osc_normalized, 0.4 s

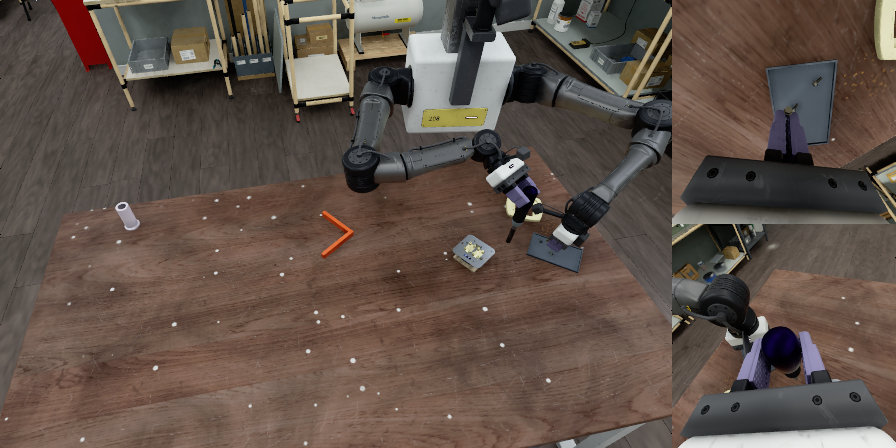R 503 102 1018, 69 58 -43, 64 -77 0, 37. L 513 240 828, -12 -9 -99, -70 72 2, 3. Base. Camera 1288 -386 1824, -66 -1 -75, 1 100 -2

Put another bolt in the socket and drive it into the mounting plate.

[0.000, 0.000, 0.000, 0.000, 0.000, 0.000, 0.42, 0.108, -0.351, 0.008, -0.529, 0.565, -0.052, 0.99, 0.000, 0.000, 0.000]
